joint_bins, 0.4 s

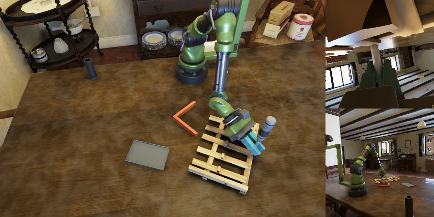R joints -9 40 -7 120 125 60 2, 516 119 818, 76 49 -43, -54 84 0, 16. Camera 884 -242 1508, -66 6 -74, 14 99 -4

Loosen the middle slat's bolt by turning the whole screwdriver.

128 128 128 128 128 128 128 16
